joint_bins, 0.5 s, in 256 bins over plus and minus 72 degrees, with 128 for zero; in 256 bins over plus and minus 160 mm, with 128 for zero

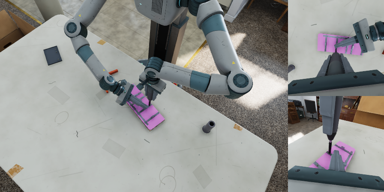R joints 63 9 -100 78 -54 28 -73, 495 248 47, -23 84 -49, 96 26 0, 0. L joints 72 55 -83 129 -103 90 -107, 462 259 146, -1 0 -100, 0 -100 0, 37. Torso joints 738. Base. Camera 890 502 1056, -39 -26 -88, -60 80 3

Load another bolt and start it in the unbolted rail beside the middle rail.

128 128 128 128 128 128 128 0 127 128 128 128 127 128 128 1 128 128 128 128
